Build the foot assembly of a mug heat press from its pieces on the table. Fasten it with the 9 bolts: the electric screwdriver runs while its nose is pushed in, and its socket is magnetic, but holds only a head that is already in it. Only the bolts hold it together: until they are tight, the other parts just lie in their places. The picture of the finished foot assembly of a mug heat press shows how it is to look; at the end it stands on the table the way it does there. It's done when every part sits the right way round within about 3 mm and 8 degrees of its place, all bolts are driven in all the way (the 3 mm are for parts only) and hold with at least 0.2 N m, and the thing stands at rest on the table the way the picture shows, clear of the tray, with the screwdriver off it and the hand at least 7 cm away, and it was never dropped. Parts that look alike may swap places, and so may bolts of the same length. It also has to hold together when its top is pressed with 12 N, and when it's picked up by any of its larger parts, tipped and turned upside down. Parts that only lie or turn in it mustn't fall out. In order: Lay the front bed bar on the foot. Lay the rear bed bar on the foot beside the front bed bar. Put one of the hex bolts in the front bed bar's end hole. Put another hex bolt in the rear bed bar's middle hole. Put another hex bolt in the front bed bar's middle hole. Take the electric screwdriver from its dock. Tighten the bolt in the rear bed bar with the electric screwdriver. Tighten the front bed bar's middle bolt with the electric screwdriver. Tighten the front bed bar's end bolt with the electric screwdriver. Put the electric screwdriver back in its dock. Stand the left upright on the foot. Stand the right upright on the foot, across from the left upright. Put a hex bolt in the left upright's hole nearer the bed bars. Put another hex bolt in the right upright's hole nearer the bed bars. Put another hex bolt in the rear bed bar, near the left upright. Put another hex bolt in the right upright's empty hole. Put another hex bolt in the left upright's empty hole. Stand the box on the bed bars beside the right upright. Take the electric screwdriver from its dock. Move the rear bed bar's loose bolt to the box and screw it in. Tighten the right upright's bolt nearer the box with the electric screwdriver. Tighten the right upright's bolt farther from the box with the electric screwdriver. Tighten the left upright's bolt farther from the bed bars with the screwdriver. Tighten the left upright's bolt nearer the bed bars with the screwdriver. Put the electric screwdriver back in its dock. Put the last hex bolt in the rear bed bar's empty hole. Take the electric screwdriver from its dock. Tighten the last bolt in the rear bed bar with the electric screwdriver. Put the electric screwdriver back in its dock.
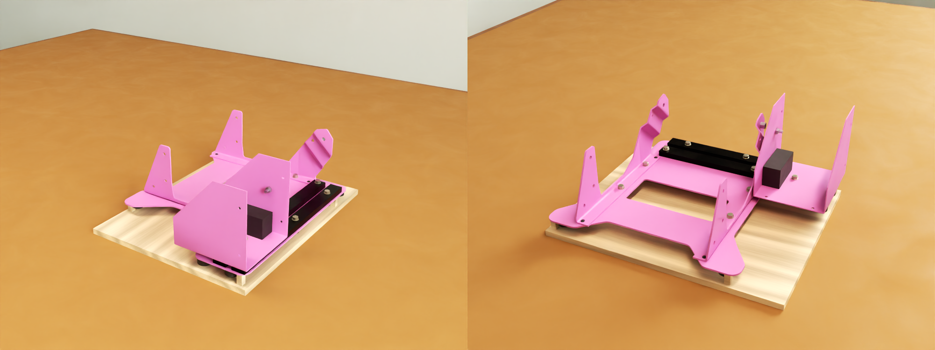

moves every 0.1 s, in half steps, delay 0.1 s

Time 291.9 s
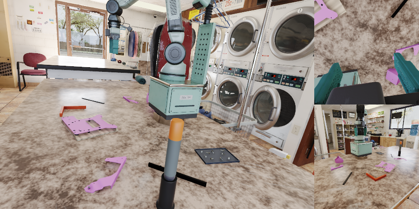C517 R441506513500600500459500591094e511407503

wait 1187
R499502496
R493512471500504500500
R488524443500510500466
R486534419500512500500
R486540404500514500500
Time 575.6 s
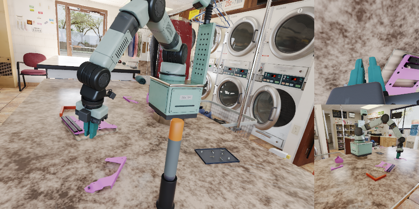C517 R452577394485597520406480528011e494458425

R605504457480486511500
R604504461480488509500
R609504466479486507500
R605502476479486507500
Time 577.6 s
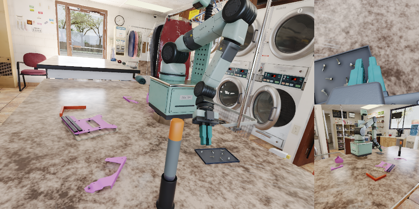C517 R561579402501577436401493489011e579455437

R540516537489488488500
R523516519494494493500
R511510510
hold
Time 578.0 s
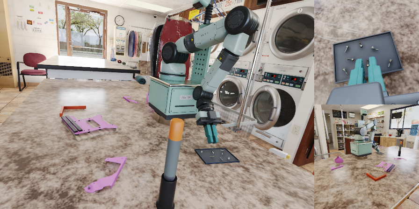C517 R570582411513570430402500481011e582463434

hold
hold
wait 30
R500504498
R500514492
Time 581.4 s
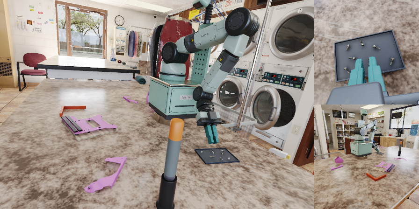C517 R570582411513570430402500481011e582464434

R501524487498502500500
R502526485
R502524485500502500500
R501520487
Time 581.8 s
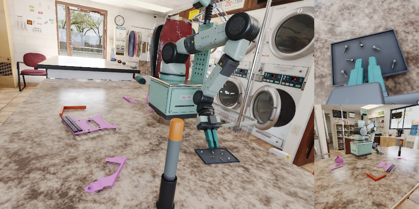C517 R571587409513569429402500482011e583468433

R500514494
hold
hold
R500502500500500500489
hold
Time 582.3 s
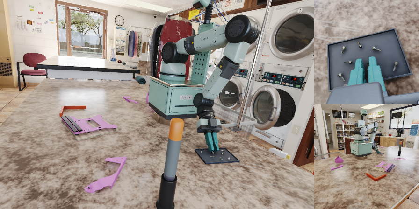C517 R571589407512570429401500483011e583471432

hold
hold
hold
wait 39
R498496500
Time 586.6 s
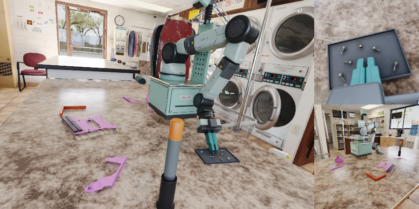C517 R571589407512569429401500483006e583471432

R495482497500500502500
R484468487500498508500
R463468474499492519500
R439476462499486529500
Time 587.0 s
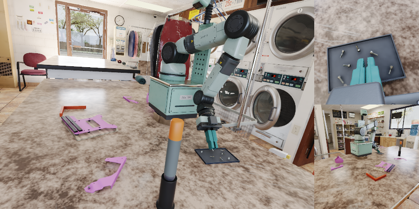C517 R568584406510570429402496482006e582467433

R416488455502484539500
R403494452503482545500e488496495
R396498456505480546500
R393498461507478546500
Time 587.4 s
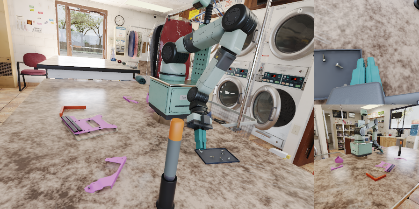C517 R551582396500572431410470469006e578463432

R390496464509478543500e483512482
R387496471510478541500
R386496483510478541500
R387496493512480540500
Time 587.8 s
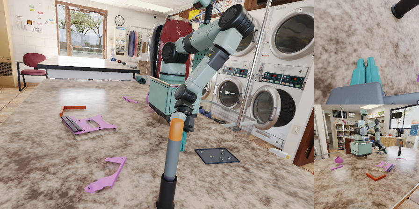C517 R528582389488575435429448453006e574465428

R388494499514480538500
R387494504515478535500e475530475
R391496509517478535500
R394498514517478533500
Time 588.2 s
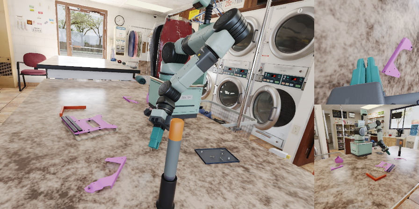C517 R505580389478577439453437438006e568470423

R391496519519478532500
R394494523518478531500
R393492527520478530500e463542476
R397494534519478528500
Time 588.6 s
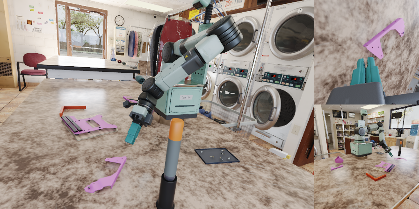C517 R483580393470578445479439424006e561477417

R393494541521478528500
R394496545521478526500
R395500551523478525500e439560480
R399504556522478523500
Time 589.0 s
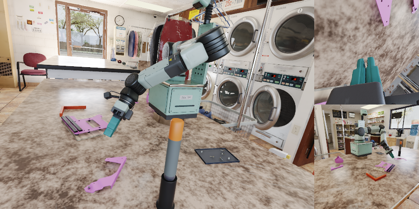C517 R461579402463580452503449414006e551487412

R402502562522478521500e435566488
R407500571524478521500
R414498575524478521500
R417496579523476519500e430562501
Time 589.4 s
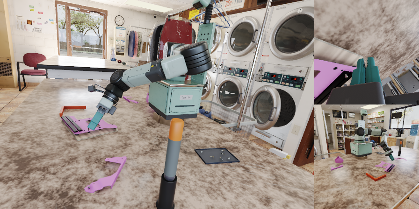C517 R441579415458581459524466409006e538500410

R420496584523476519500
R426496583523478517500
R430498582523478517500e428556516
R437502578522480515500
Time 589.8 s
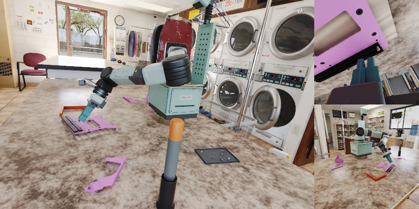C517 R425578432454582465542486410006e522512411

R448510563517484510500e434518515
R457518542512488507500
R471524516507494504500
R484524502
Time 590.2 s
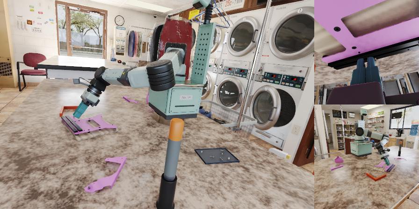C517 R415581443452582470553499415006e509518414

hold
R498504499
hold
R500500500
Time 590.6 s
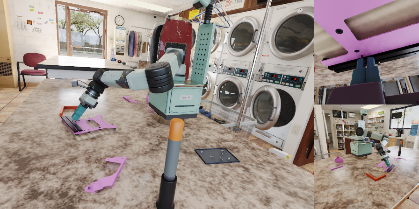C517 R413583443452582470553500415006e507520415

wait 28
R500504500
hold
R502504500
R502504500e498494499
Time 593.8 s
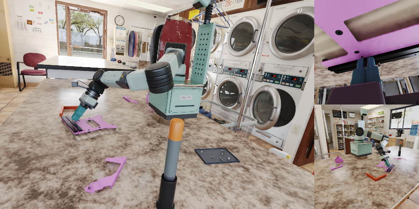C517 R413584443452582470553500415006e507521415

Re493484498
R500502500e491478496
Re491478498
R500502500
